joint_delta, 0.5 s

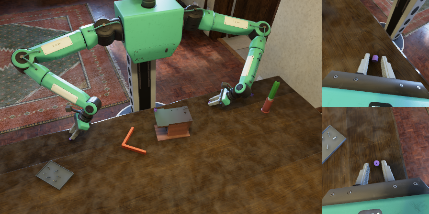R joints 60 81 -95 126 -139 96 -35, 365 -525 46, -1 -62 -79, -100 1 0, 32. L joints 69 68 -106 106 124 -66 69, 368 283 17, -47 -58 -67, -77 63 0, 30. Torso joints 618. Camera 1303 -425 1096, -65 27 -71, 36 93 2

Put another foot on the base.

L526511489553405534582491
